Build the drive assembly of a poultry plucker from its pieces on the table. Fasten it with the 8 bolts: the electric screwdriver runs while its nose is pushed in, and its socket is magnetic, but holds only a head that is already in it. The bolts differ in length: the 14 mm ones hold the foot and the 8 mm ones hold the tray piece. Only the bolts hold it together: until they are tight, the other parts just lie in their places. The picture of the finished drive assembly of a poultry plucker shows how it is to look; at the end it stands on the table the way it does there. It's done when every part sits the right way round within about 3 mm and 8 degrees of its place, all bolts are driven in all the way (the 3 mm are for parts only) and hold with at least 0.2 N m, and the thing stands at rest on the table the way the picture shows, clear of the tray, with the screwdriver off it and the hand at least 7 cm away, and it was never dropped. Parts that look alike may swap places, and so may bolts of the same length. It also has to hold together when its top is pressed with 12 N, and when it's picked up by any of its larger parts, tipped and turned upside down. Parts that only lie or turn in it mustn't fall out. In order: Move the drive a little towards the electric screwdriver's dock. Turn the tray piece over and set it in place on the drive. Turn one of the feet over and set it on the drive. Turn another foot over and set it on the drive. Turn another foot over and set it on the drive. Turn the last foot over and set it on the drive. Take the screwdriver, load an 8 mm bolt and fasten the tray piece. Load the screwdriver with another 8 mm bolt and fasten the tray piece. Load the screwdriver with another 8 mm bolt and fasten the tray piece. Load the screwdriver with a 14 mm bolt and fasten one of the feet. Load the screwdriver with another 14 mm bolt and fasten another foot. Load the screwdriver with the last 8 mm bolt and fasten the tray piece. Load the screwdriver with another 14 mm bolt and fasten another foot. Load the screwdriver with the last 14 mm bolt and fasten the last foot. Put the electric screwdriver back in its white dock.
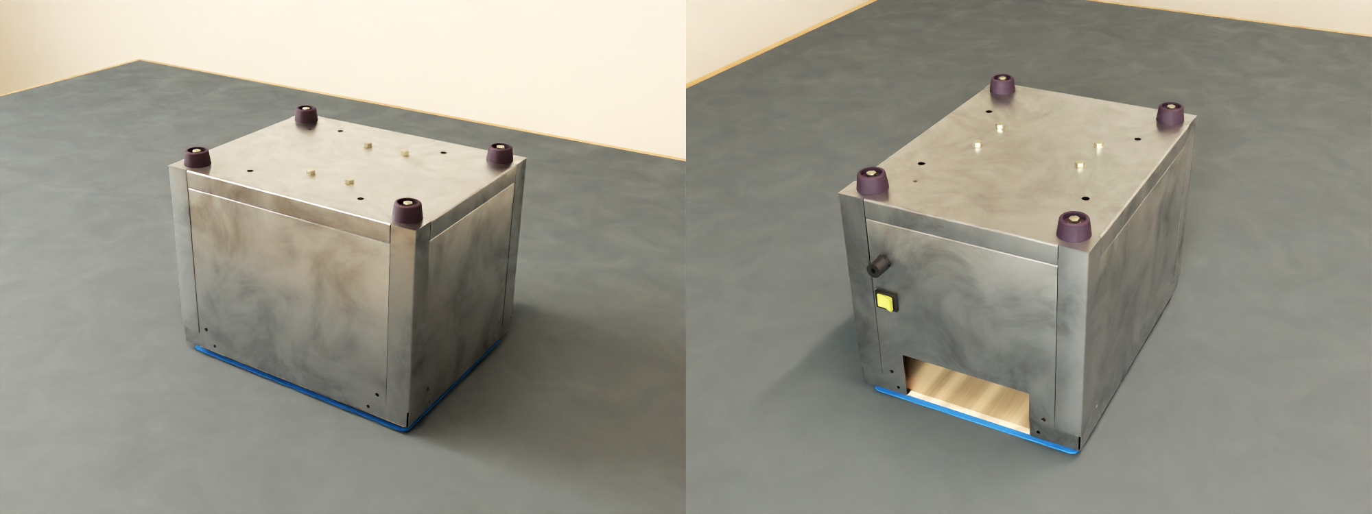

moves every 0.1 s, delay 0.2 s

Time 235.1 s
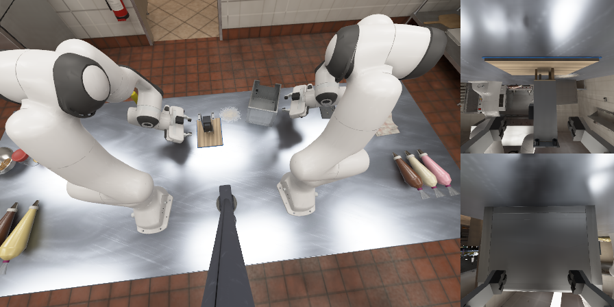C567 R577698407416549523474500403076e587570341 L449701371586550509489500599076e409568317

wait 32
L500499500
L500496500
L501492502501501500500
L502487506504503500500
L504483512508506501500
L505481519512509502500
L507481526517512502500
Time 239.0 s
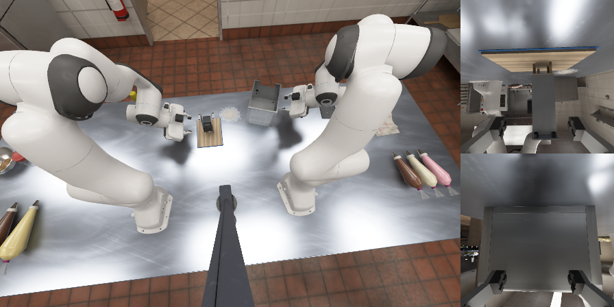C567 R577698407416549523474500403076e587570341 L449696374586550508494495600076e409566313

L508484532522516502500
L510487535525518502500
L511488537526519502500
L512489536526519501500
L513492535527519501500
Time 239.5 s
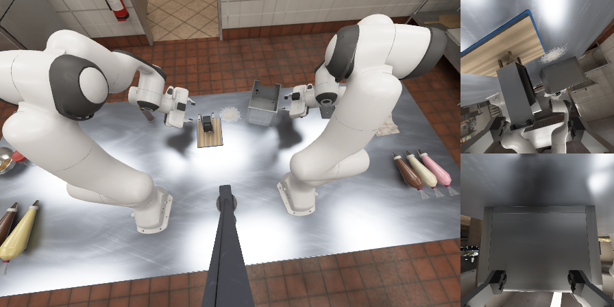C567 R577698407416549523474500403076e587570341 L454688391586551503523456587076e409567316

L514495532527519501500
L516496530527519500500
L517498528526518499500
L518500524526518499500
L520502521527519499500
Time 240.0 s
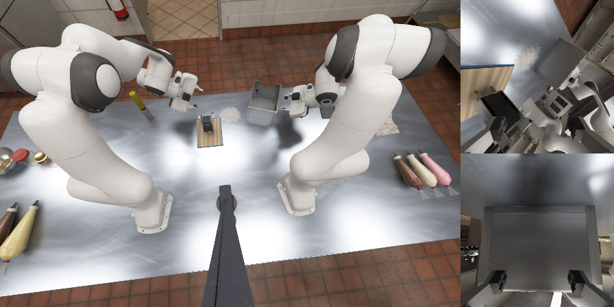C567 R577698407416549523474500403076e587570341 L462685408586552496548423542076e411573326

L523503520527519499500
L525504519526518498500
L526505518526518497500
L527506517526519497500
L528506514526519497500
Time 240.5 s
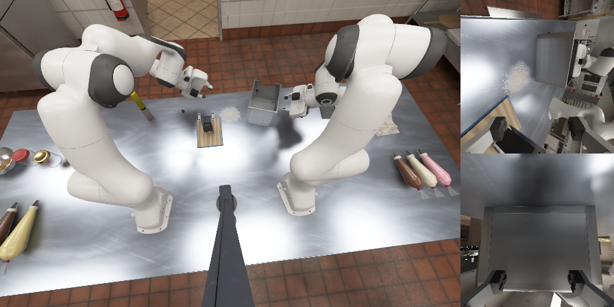C567 R577697407416549523474500403076e587570341 L473686418585552492551415488076e414579333

L530506511526519496500
L532506509526519496500
L534506507526518495500
L536505504526518495500e515515508
L536505502526518495500
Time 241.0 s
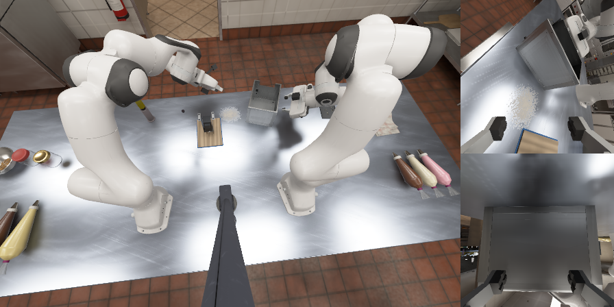C567 R577698407416549523474500403076e587570341 L488689424584552485531432433076e418589341

L538502501526519494500
L537502499525518494500
L539502496525518493500
L537504495523516494500
L534508494519513495500
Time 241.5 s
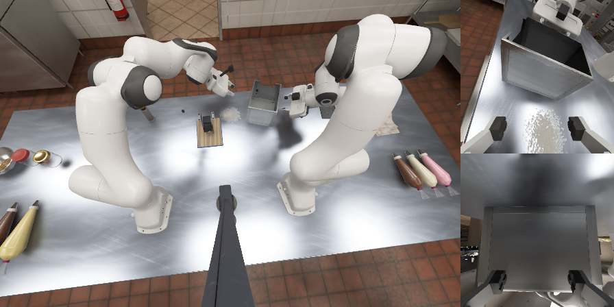C567 R577698407416549523474500403076e587570341 L508691425583551480495471404076e425597345

L530510493514510496500
L522512496508506497500
L514510498504503498500
L507508499
L504505499
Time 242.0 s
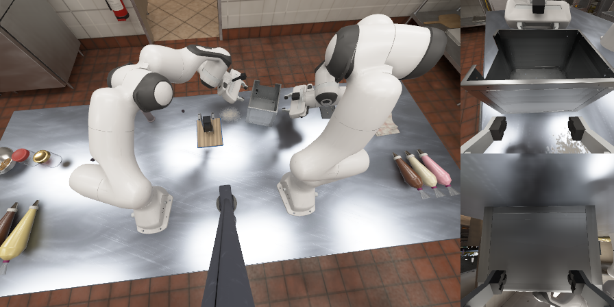C567 R577698407416549523474500403076e587570341 L524696422583551477474500404076e432606348

hold
hold
hold
hold
hold
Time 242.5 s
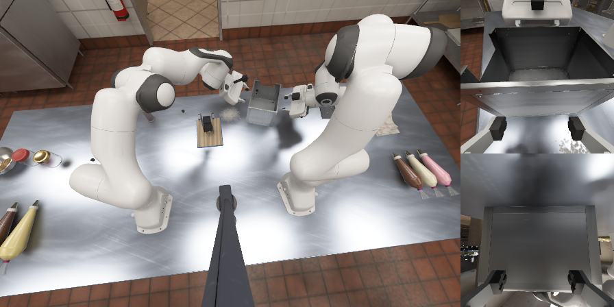C567 R577698407416549523474500403076e587570341 L525697422583550477474500403076e432607348

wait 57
R499501501 L500501500
R497502502 L501503499500499500500
R495504503500498500500 L503505498
R493506504500497500500 L504507497500498500500
R492508505 L505509497
R493508505500498500500 L505510496500498501500
R494509504 L505509496500498500500
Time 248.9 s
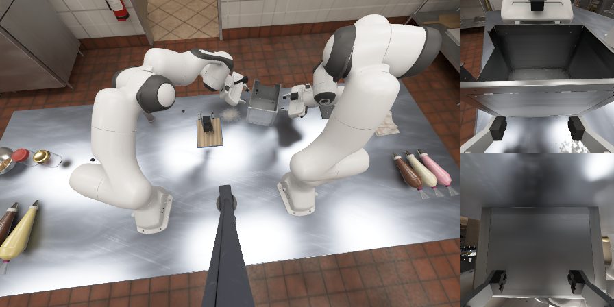C567 R575699408415549521476500403076e587572343 L526699421584550479476500403076e433607348

R494509503500499500500 L503508497
R495507502 L502508499
R497506501 L503505500
R498504501 L504503499
L502502499
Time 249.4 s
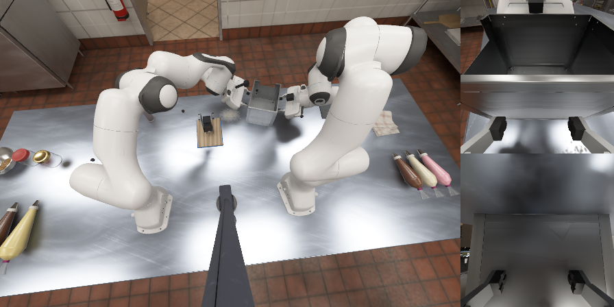C567 R571704410415549518479500402076e585575348 L528704420584551481478500402076e434610349

R498501500 L502501499
R498500501 L503500500
R498500501
R497500501 L503501499
R496500500 L505501499
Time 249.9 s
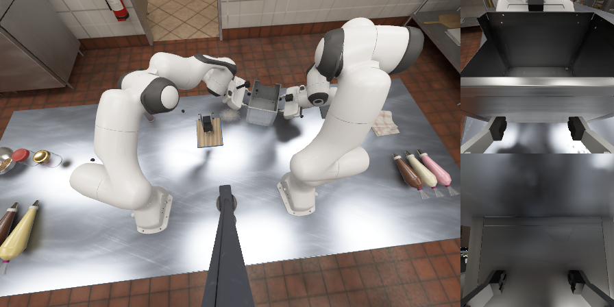C567 R571705411415549519478500402076e585576348 L529704420584551481478500402076e435611349

R494501500 L506500498
L507500498
R492500501 L507499497
R492499501 L508498497
R491497501 L508496497
R492494501 L509494497500500500500
R493492500 L509491496
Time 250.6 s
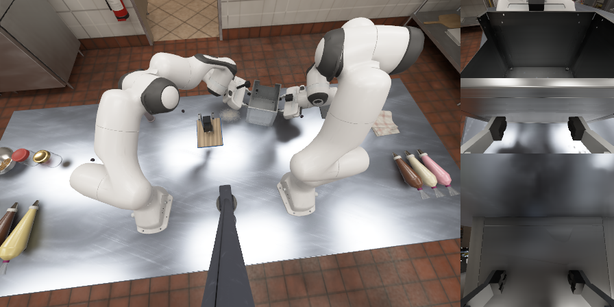C567 R571705411415550519478500403076e585575348 L529705420584551481478500402076e435611349

R493493500 L509490496
R492494500 L508491496
R492495501 L508493496
R492496501 L509495497
hold
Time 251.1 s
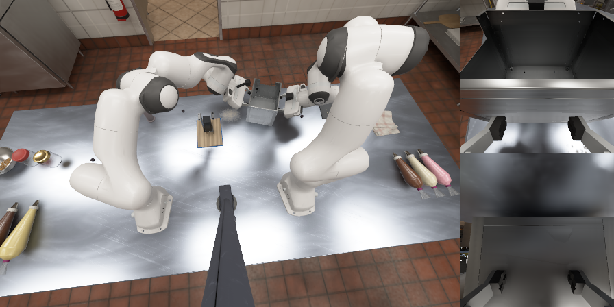C567 R571702411416550519478500403076e585574346 L529702420584551481478500402076e435609348

R492498501
hold
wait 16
R492495501500498501500 L508493496500499499500
R492486502500497502500 L508484495500498497500e502490494
R492474503499496505500 L508472495497497496500
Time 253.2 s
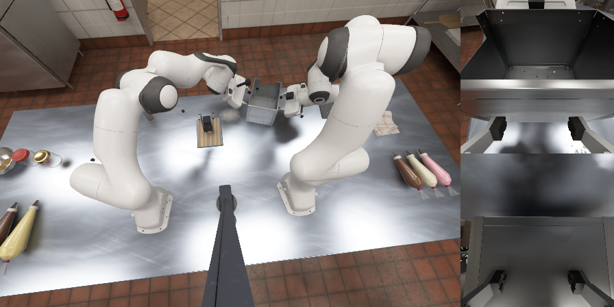C567 R571701411416550519478500403076e585573345 L529701420584551481478500402076e434608348

R492464502494495508500 L508462494492496495500
R492459502489494510500 L507456494486495495500
R492459503483495510500 L507457494480494496500
R492462503479495510500 L508460495477494496500
R492465502477496509500 L508463495475494497500
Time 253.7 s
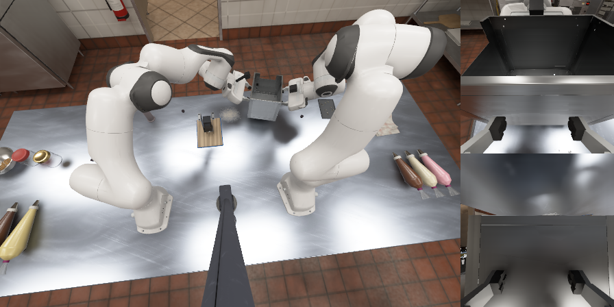C567 R571685412409542509485486402076e588569339 L529686418588543481485487402076e430599345

R492468501477497509500 L508464496475493497500
R491469502477497508500 L508465496475493497500
R491471501477497507500 L507470495475493497500
R490473501478498507500 L507474494476492498500
R490477500478499507500 L507478493476492498500
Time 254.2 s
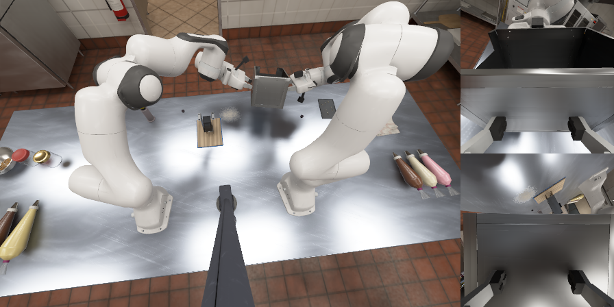C567 R571670413405529491492449415076e590570340 L529670417592530475493450414076e427595343

R488480499477499506500 L506481492476492497500
R484482498477499505500 L503483491476492498500
R479484495477499504500 L498485488476492498500
R474484492477500504500 L493484485476492499500
R468484488477502503500 L488484483476493499500
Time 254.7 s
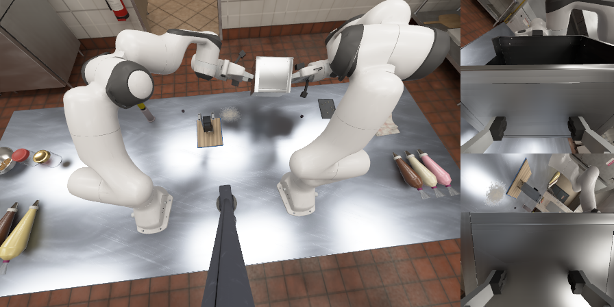C567 R568658413402512482499415447076e590571342 L527659415597512479499415447076e422589340

R465485485476503502500 L485484482476494499500
R464487484476503501500 L483487482475495499500
R465489484476504501500 L483489481475495500500
R465492484476504500500 L483492482476496501500
R465495484476504500500 L483495482476496501500
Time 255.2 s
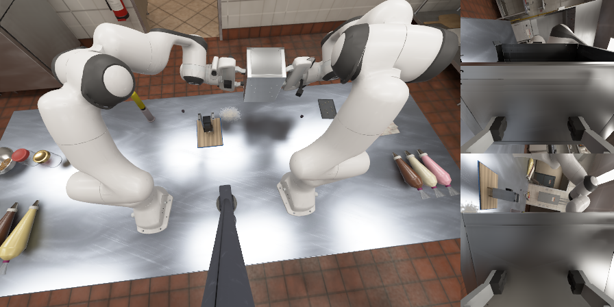C567 R556652408401502486500401490076e588566333 L515652408599501490500401489075e414578331

R465498483476504499500 L482498482476496501500
R466498483477505498500 L482498482476497501500
R465498485477505498500 L482499484476497502500
R465498486476505497500 L482499485476496503500
R466498486476505497500 L482499484476496503500
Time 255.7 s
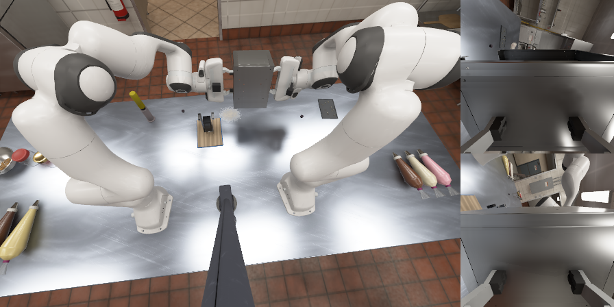C567 R542651400400500496499406534076e586562322 L502652400600499500499406534076e411570320

R466498485477505496500 L481499484476495504500
R467498485477505495500 L482499484477495505500
R467497485478505494500 L482499484477495506500
R467498485478505493500 L482499483477495506500
R467498485478504492500 L481498484477496506500
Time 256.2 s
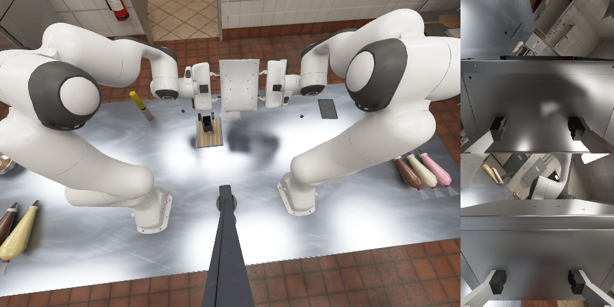C567 R529651395400506504498427568076e586559312 L489652393599506509498427568076e410564308

R467498486477503492500 L481497486477496507500
R468498486477502491500e502499485 L481497487477496507500
R468498487478501491500 L482497486478497507500
R468499487479500491500 L481499486478498507500
R467500486480500490500 L480500486479498507500
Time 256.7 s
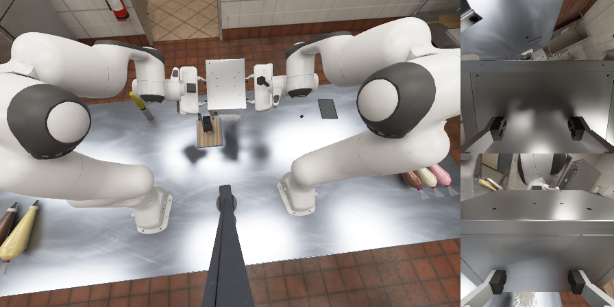C567 R516651388403523506497462592076e586558301 L475651386597523513497463593076e412559292

R465504486483499490500 L480505485482498508500
R462511486488498490500 L478512485486498508500
R462522487492498490500 L479522485491499508500
R464532488497498491500 L482532485496499508500
R470541489500498493500 L488540487499500507500
